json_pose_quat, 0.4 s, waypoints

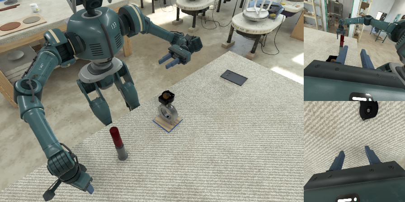R 589 -428 98, 0 1 -100, -88 -48 0, 62. L 428 132 316, 0 -100 -9, -100 0 0, 40. Base. Camera 975 -350 836, -56 40 -73, 63 78 -5
{"right": {"position": [0.589, -0.428, 0.098], "rotation": [0.002, -0.860, 0.510, 0.002], "gripper": 0.062}, "left": {"position": [0.428, 0.132, 0.316], "rotation": [0.478, 0.520, -0.523, 0.476], "gripper": 0.040}, "base": [0.000, 0.000, 0.000]}

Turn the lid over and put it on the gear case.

{"left": {"position": [0.428, 0.131, 0.316]}, "base": [0.000, -0.059, 0.001]}
